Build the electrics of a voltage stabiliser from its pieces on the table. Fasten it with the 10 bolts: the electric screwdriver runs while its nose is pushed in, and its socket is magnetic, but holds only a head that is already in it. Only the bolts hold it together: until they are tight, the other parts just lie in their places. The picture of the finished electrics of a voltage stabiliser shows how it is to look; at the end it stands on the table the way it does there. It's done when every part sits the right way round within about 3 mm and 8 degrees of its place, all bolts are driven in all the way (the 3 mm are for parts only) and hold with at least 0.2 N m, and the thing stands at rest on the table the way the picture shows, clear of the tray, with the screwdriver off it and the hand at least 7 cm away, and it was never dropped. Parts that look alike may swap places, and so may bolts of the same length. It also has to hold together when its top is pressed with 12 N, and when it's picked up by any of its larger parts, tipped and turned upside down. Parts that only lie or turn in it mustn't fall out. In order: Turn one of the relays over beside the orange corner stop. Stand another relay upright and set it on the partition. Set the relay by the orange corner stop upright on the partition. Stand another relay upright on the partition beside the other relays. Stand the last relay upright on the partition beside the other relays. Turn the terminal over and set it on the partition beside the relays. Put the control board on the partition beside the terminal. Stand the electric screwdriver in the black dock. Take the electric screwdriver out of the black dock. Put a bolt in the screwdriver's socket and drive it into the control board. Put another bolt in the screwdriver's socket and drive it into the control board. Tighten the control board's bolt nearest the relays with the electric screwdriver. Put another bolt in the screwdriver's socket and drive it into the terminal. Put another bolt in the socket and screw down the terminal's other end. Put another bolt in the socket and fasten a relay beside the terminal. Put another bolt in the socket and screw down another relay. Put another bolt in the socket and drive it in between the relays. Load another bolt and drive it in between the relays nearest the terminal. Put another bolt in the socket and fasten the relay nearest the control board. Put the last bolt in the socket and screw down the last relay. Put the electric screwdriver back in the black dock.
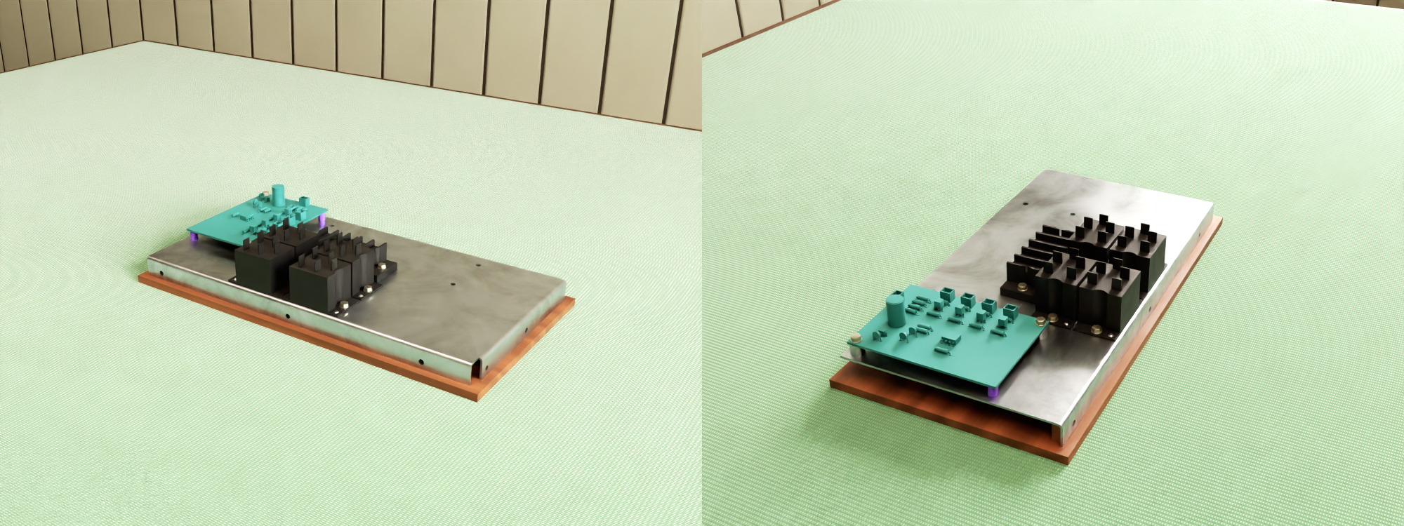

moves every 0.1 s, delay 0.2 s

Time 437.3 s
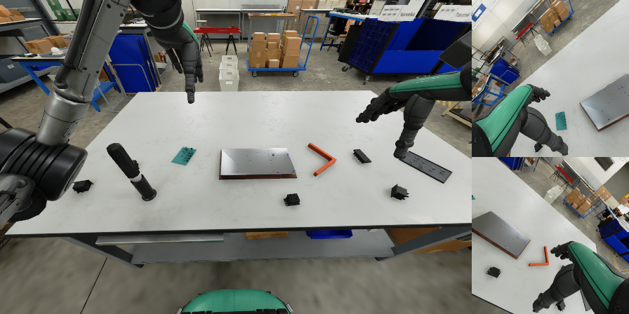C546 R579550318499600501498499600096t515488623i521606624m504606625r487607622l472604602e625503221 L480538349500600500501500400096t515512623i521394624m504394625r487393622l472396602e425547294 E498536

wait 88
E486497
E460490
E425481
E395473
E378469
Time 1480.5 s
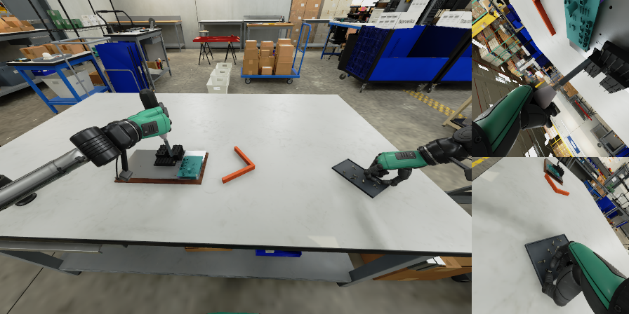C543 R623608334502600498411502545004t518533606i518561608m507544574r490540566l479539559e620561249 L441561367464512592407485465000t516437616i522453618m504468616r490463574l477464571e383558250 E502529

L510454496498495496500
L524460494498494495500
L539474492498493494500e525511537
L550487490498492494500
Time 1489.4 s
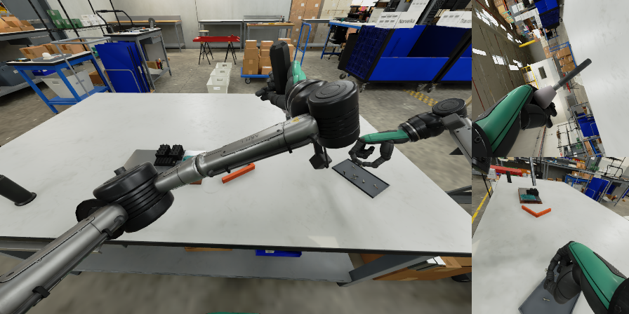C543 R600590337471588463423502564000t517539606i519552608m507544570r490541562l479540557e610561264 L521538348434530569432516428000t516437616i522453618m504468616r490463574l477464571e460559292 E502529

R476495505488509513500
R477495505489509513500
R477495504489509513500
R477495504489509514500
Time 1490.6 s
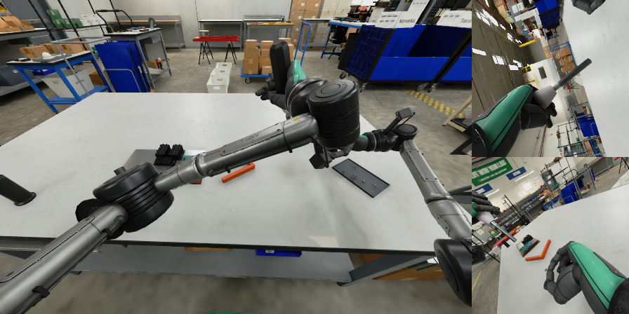C543 R567582343417532454452501587000t517539606i519551608m507544570r490541562l479540557e600575264 L521538348434530569432516428000t516437616i522453618m504468616r490463574l477464571e460559292 E502529

R470493499493509516500
R470493498494508515500
R473493497495507513500 L500500499
R478494496497505509500 L503506500e496495502
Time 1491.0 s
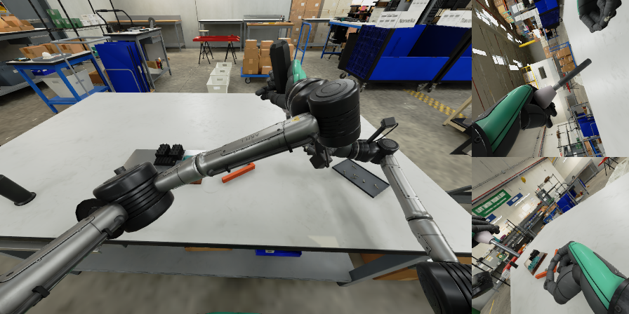C543 R555578344407508463463501593000t517539606i519551608m507544570r490541562l479540557e595585257 L521537348434530569432516428000t516437616i522453618m504468616r490463574l477464571e460559292 E502529

R483494495499503505500 L506512501e495492503
R490496496 L507515501
R497499498500500501500 L507515501
L505510500
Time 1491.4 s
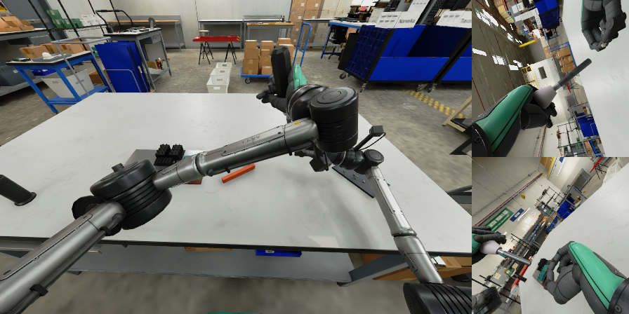C543 R545575343405493470470500595000t517539606i519551608m507544570r490541562l479540557e590592252 L522541348434530569432516428000t516437616i522453618m504468616r490463574l477464571e459558293 E502529

hold
R500498499
hold
hold
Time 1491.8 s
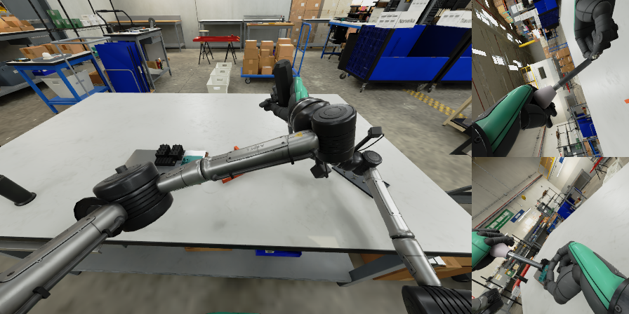C543 R544575343405492470470500595000t517539606i519551608m507544570r490541562l479540557e590592251 L524545349434530569432516428000t516437616i522453618m504468616r490463574l477464571e459559292 E502529

hold
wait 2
Rt501505498i501495497
Rt501510495i502491494m500500499r500500499l500500499
Rt502514492i503488491m500500497r500500497l500500498
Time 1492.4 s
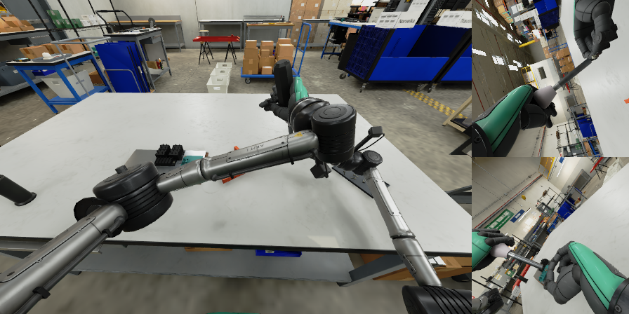C543 R545575343405492470470500595000t517539606i519551608m507544570r490541562l479540557e590592251 L524545349434530569432516428000t516437616i522453618m504468616r490463574l477464571e459559292 E502529

hold
Rm500500497r500500497l500501498
Ri503487490m500500497r500501497l500501498
Rl500501498
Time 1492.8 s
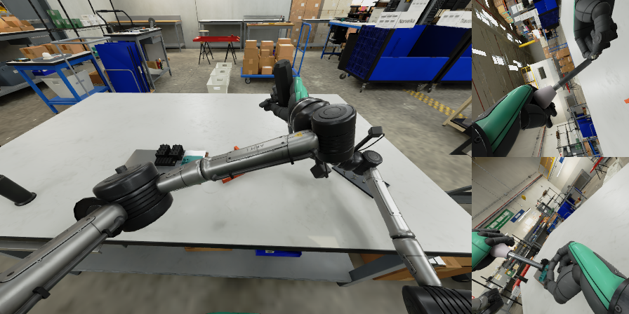C543 R545575343405492470470500595000t518540606i519551608m507544567r490541560l479540555e590592251 L524545349434530569432516428000t516437616i522453618m504468616r490463574l477464571e459559292 E502529

Rm500501498r500501498l500501498
Rr499501498l500501498
Rm500501498
hold
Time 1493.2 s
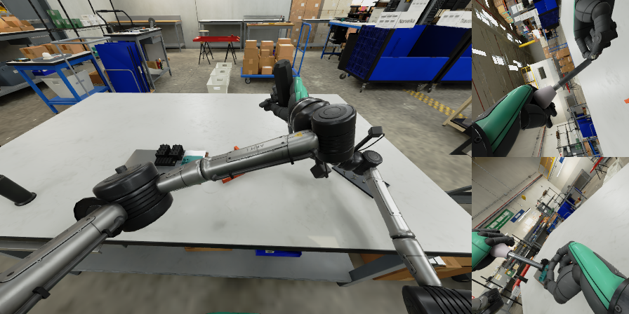C543 R545575343405492470470500595000t518540606i519551608m507544565r490542558l478541553e590592251 L524545349434530569432516428000t516437616i522453618m504468616r490463574l477464571e459559292 E502529

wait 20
Rt502513493 L500499499
L501500499e498496502
L502502498
L501502499e497493503
L501501500
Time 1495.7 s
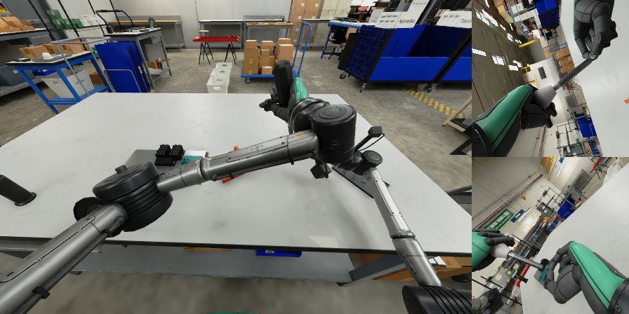C543 R545575343405492470470500595000t518540606i519551608m507545562r490543556l478542551e590592251 L524545349434530569432516428000t516437616i522453618m504468616r490463574l477464571e459558293 E502529

L500500500
L501500499
hold
L501499499
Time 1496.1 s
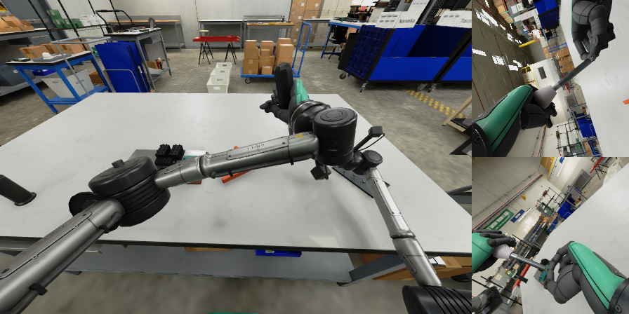C543 R545575343405492470470500595000t518540606i519551608m507545562r490543556l478542551e590592251 L524547349434530569432516428000t516437616i522453618m504468616r490463574l477464571e459557293 E502529

L501499499
L502499500499501500500
L503497501499501502500e502492502
L504496501498500504500
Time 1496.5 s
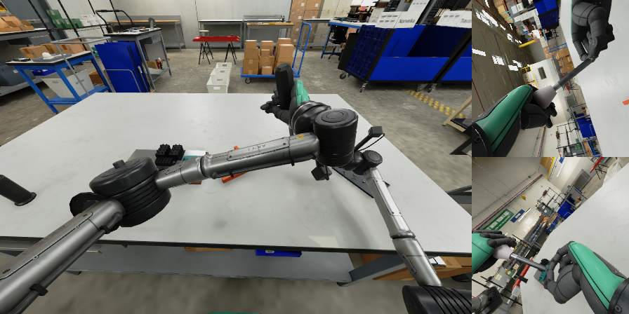C543 R545575343405492470470500595000t518540606i519551608m507545562r490543556l478542551e590592251 L525547349434530569432516428000t516437616i522453618m504468616r490463574l477464571e459557293 E502529

L505495500498500505500e506488502
L505496500498500504500
L505496501498500504500e505489502
R499500500 L505496501498500504500
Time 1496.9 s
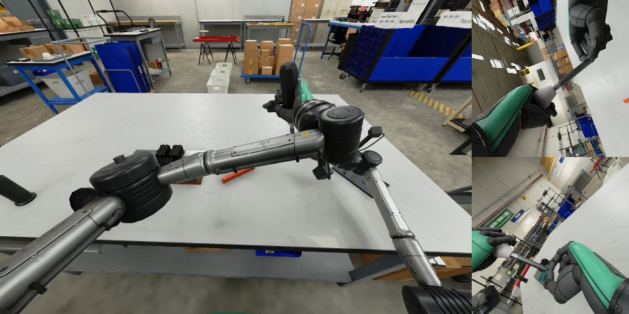C543 R545575343405492470470500595000t518540606i519551608m507545562r490543556l478542551e590592251 L526546349433527569431511428000t516437616i522453618m504468616r490463574l477464571e461554294 E502529

L505495501498500504500
L505496501498500504500e505490501
L505496501498500504500
L505496501498500504500
